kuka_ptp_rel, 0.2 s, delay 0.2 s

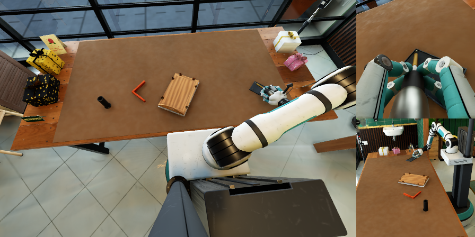R joints 70 60 94 91 60 12, 468 -489 64, 89 8 -45, -40 -34 -85, 20, tips 0 -22 143, 17 -7 141, 10 12 140, -10 13 141, -19 -7 143. Torso joints 675. Base. Camera -2 177 837, 38 -4 -92, -10 -100 0

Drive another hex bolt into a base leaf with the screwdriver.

PTP_REL {A1 0.03, A2 0.88, A3 -2.15, A4 -2.15, A5 0.45, A6 1.35}
GRIP(4.7)
